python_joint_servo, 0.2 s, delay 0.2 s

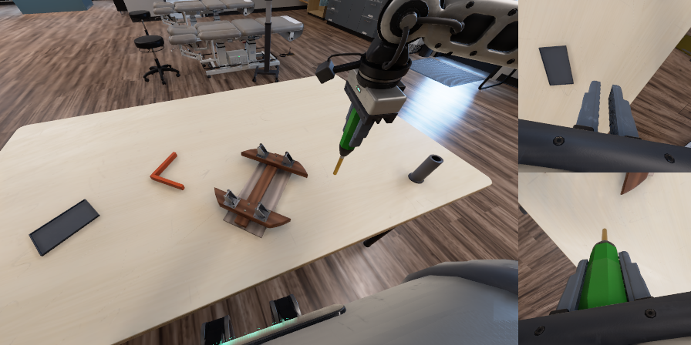R joints 108 69 -97 121 -85 98 -26, 372 -298 266, 6 -10 -99, 97 -22 8, 34. L joints -38 120 56 107 -64 95 -29, 390 299 353, 0 0 -100, -93 -36 0, 12. Torso joints 411. Base. Head -15 50. Camera 115 -20 520, 62 -17 -77, -26 -97 0
right.servo_j([1.893, 1.204, -1.690, 2.115, -1.482, 1.709, -0.447])
right.gripper.move(0.034)
left.servo_j([-0.668, 2.098, 0.971, 1.860, -1.112, 1.661, -0.499])
left.gripper.move(0.012)
torso.move(0.411)
base.move(0.000, 0.000, 0.000)
head.move(-0.262, 0.874)

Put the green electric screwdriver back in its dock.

right.servo_j([1.883, 1.416, -1.653, 1.962, -1.523, 1.768, -0.810])
right.gripper.move(0.023)
left.servo_j([-0.668, 2.097, 0.971, 1.861, -1.113, 1.662, -0.499])
